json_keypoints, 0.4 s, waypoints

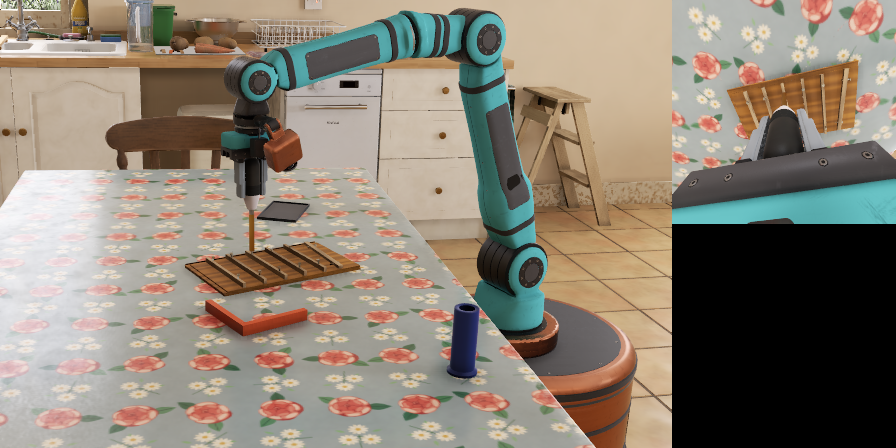R 775 -142 914, -1 1 -100, -99 14 1, 36. Base. Camera 1828 1266 1395, -64 -70 -30, -74 67 3
{"arm": {"points": [776.3, -143.4, 1033.8, 803.2, -146.2, 913.6, 747.5, -138.5, 914.1]}, "base": [0.0, 0.0, 0.000]}

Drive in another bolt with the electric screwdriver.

{"arm": {"points": [776.6, -142.5, 1029.4, 798.4, -144.8, 909.1, 752.5, -138.5, 909.6]}}
